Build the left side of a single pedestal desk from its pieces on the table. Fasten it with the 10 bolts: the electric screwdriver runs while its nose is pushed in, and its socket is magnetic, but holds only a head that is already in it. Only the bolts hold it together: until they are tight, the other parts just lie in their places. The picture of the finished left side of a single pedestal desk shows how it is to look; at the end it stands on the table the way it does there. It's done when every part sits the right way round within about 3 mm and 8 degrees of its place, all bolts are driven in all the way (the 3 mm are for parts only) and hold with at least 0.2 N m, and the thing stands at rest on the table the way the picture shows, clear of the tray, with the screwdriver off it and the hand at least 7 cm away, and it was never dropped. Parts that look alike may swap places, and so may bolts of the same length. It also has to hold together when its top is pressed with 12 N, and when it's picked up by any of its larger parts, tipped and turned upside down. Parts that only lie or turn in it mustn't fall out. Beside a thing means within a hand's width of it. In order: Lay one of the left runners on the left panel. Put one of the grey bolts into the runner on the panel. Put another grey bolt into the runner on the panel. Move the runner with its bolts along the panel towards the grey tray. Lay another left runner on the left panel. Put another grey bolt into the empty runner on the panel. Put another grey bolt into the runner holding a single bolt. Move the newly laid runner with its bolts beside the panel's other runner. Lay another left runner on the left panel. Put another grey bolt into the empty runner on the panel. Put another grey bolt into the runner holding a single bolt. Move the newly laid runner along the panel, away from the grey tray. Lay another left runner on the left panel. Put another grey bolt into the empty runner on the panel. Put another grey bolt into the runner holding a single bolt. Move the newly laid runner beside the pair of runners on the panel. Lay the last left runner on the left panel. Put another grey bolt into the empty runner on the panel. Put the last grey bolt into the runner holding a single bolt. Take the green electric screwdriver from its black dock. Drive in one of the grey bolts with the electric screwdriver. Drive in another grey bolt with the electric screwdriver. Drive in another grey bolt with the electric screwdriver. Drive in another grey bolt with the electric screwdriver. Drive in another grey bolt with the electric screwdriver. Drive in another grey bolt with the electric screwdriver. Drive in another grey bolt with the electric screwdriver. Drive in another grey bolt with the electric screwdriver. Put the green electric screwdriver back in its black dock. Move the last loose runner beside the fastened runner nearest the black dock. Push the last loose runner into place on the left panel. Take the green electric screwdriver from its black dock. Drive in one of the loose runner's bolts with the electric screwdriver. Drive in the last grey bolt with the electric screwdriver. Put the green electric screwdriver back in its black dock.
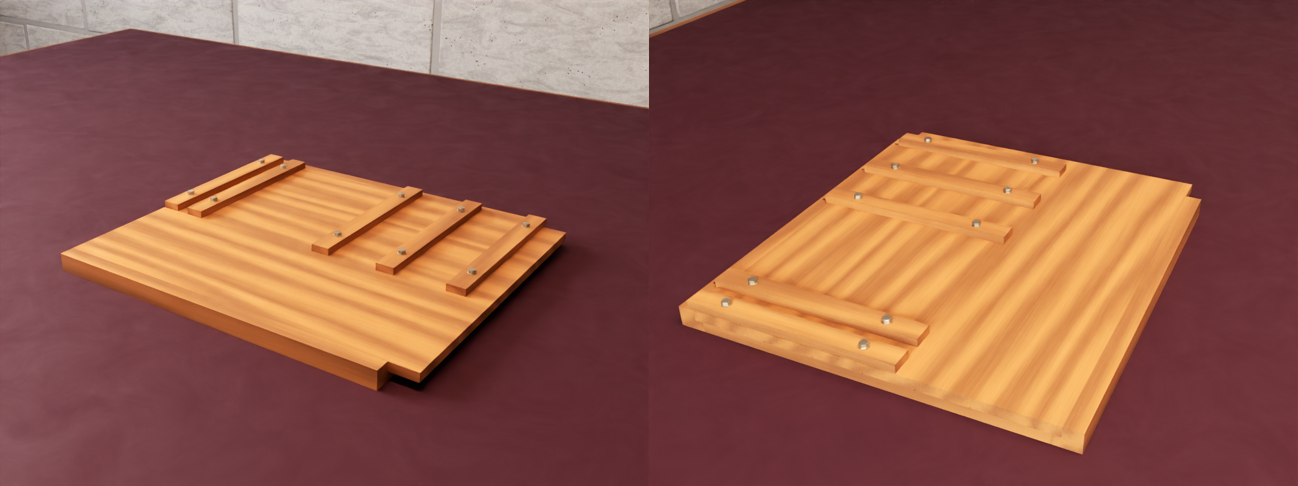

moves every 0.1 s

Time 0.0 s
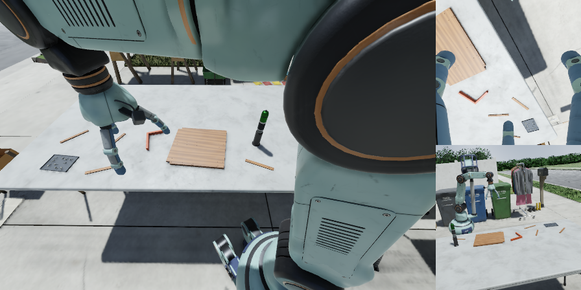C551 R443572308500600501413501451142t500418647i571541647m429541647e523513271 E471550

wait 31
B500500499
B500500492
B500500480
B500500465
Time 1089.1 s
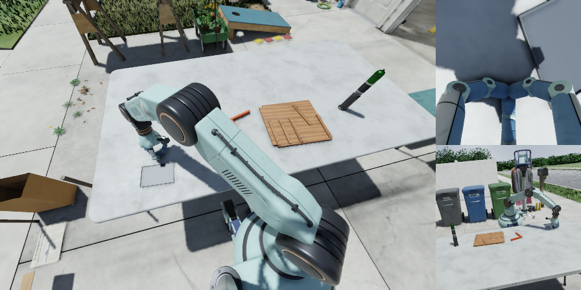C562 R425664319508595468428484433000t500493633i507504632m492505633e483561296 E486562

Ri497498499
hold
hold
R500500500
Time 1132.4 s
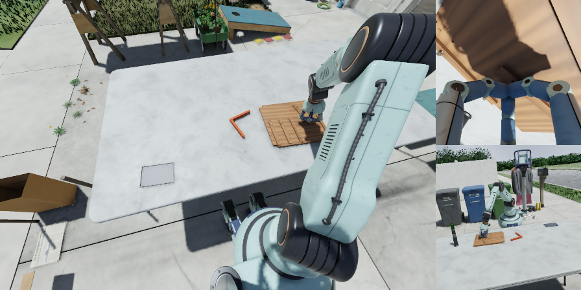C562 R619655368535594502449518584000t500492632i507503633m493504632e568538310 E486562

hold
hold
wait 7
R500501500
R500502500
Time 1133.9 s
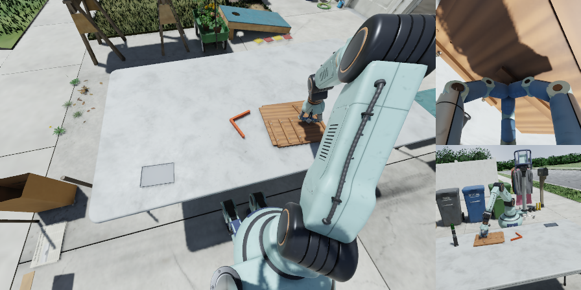C562 R619656368535594502448518584000t500492632i507503633m493504632e568538310 E486562

hold
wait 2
Rm503497498
Ri495497495
hold
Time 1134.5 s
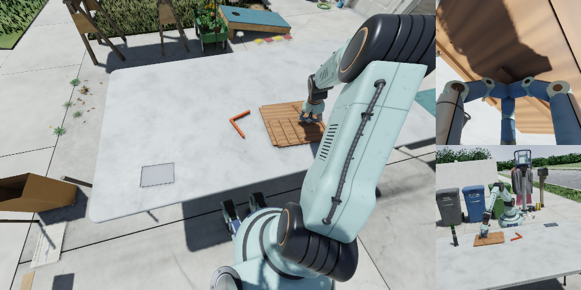C562 R619656368535594502448518584000t500492632i507503633m493504632e568538310 E486562

hold
hold
R500500500
R500498500
R500497500
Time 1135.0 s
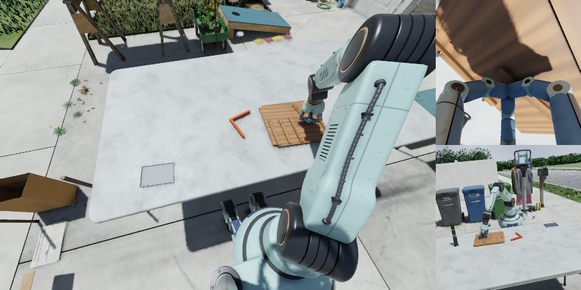C562 R618656368535594502448518584000t500492632i507503633m493503632e568538310 E486562

R501498499
hold
hold
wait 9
R500501500
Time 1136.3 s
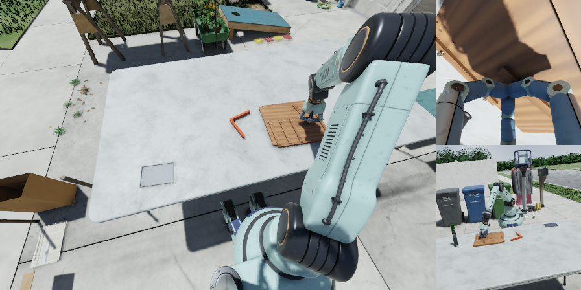C562 R619655368535594502448518584000t500492632i507503633m493503632e568538310 E486562

R500502500
R500502500
R500502500
hold
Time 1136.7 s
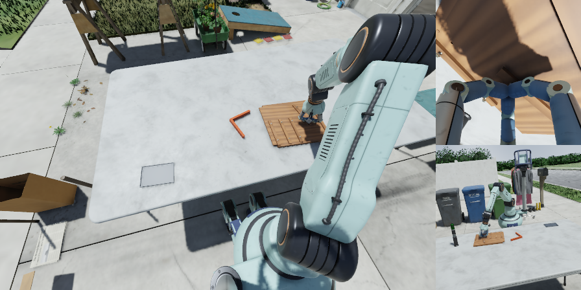C562 R619656368535594502448518584000t500492632i507503633m493503632e568538310 E486562

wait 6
Ri495497496
hold
hold
R500500500
R500499500
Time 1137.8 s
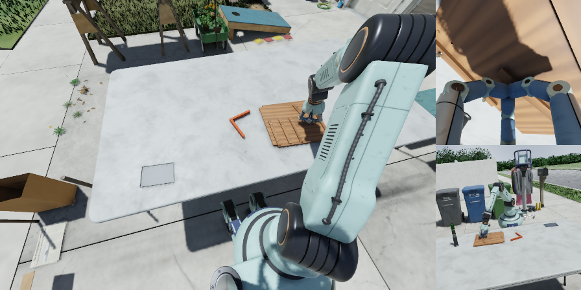C562 R619656368535594502448518584000t500492632i507503633m493503632e568538310 E486562

R500498500
R499498500
R499499501
hold
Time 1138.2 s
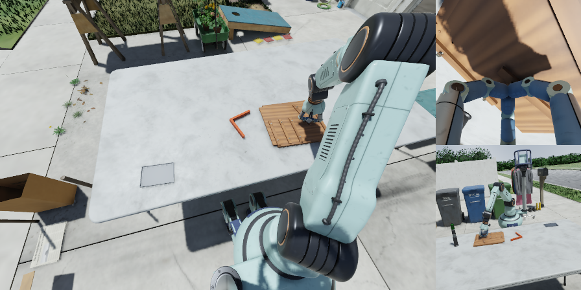C562 R618655368535594502448518584000t500492632i507503633m493503632e568538310 E486562

hold
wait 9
R500501500
R500502500
R499503500
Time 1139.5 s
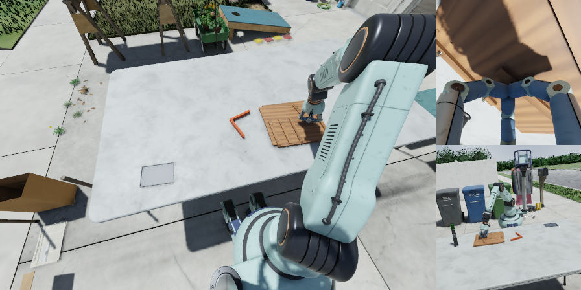C562 R618656368535594502448518584000t500492632i507503633m493503632e568538310 E486562

hold
hold
hold
hold
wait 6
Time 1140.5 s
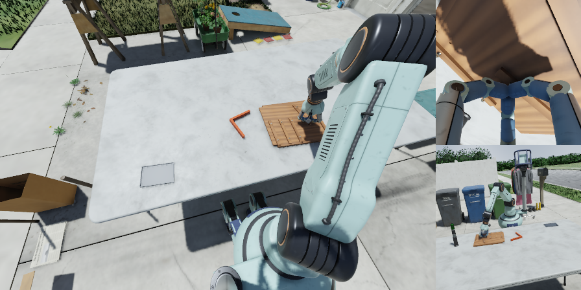C562 R618656368535594502448518584000t500492632i507503633m493503632e568538310 E486562

R501500500
R501498500
R501497500
R501498499
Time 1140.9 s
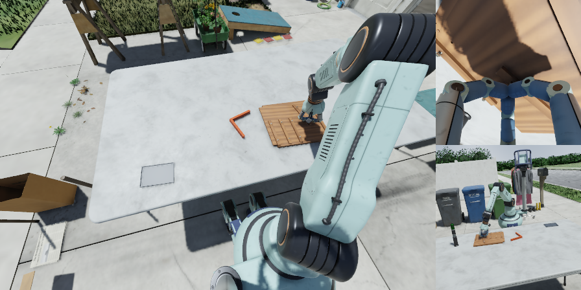C562 R618655368535594502448518584000t500492632i507503633m493503632e568538310 E486562

hold
hold
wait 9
R500501500
hold
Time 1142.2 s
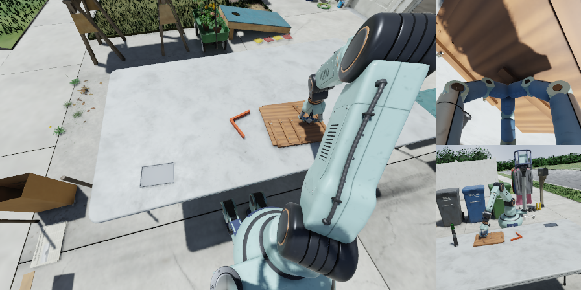C562 R619655368535594502448518584000t500492632i507503633m493503632e568538310 E486562

R500502500
R500502500
hold
R500501500
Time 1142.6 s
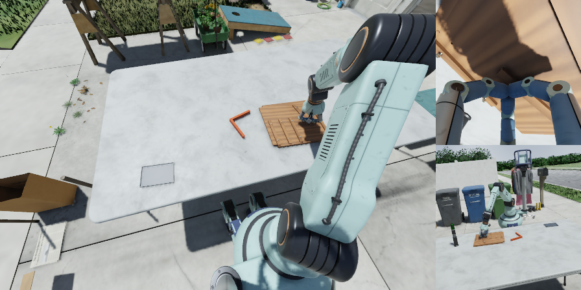C562 R619656368535594502448518584000t500492632i507503633m493503632e568538310 E486562

hold
hold
Rm502498499
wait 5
R501500500
